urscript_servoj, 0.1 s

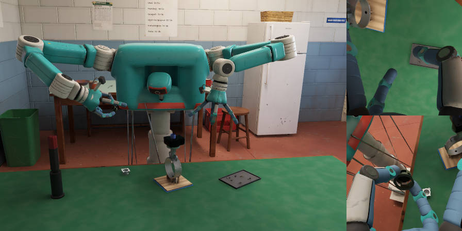R joints 82 77 -94 108 160 -65 56, 341 -198 288, -42 76 -50, 54 -23 -81, 19, tips 0 -17 123, 89 0 114, 0 16 123, -89 0 114. L joints 89 70 -86 132 -87 65 -108, 349 192 237, 5 -17 -98, -99 13 -7, 35, tips 0 25 123, 90 0 114, 0 -24 123, -96 0 108. Torso joints 481. Base. Camera 1522 -62 587, -96 8 -27, 8 100 1
servoj([1.4341, 1.3489, -1.6446, 1.8842, 2.7993, -1.1412, 0.9825]) # right
rq_move(216) # right
set_thumb([0.000, -0.017, 0.123]) # right
set_index([0.089, 0.000, 0.114]) # right
set_middle([0.000, 0.016, 0.123]) # right
set_ring([-0.089, 0.000, 0.114]) # right
servoj([1.5464, 1.2213, -1.5096, 2.3030, -1.5258, 1.1305, -1.8920]) # left
rq_move(184) # left
set_thumb([0.000, 0.025, 0.123]) # left
set_index([0.090, 0.000, 0.114]) # left
set_middle([0.000, -0.024, 0.123]) # left
set_ring([-0.096, 0.000, 0.108]) # left
set_torso([0.481])
set_base([0.000, 0.000, 0.0000])

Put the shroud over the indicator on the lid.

servoj([1.2692, 1.3053, -1.4852, 1.8574, 2.8714, -1.1516, 0.9971]) # right
rq_move(245) # right
set_thumb([0.000, -0.015, 0.122]) # right
set_middle([0.000, 0.013, 0.121]) # right
servoj([1.5253, 1.1930, -1.4642, 2.3449, -1.5740, 1.0096, -1.7488]) # left
rq_move(183) # left
set_thumb([0.000, 0.024, 0.123]) # left
set_index([0.094, 0.000, 0.110]) # left
set_torso([0.471])
